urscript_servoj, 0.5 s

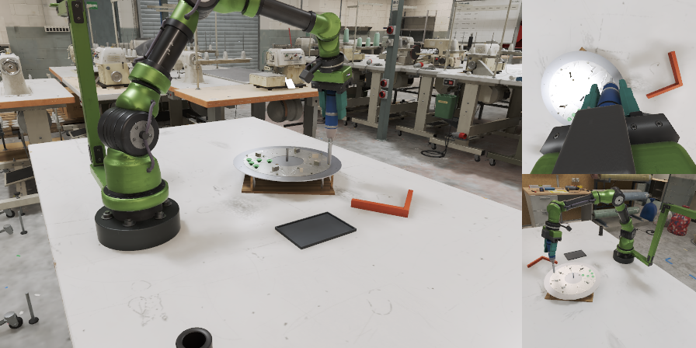R joints -20 33 -33 78 7 72 -55, 539 3 199, 27 8 -96, 31 -95 1, 37. Camera -172 -743 401, 51 79 -35, 84 -54 1
servoj([-0.3484, 0.5710, -0.5781, 1.3578, 0.1283, 1.2532, -0.9671])
rq_move(155)

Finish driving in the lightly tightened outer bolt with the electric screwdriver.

servoj([-0.3463, 0.5805, -0.5716, 1.3721, 0.1426, 1.2276, -0.9638])
rq_move(254)
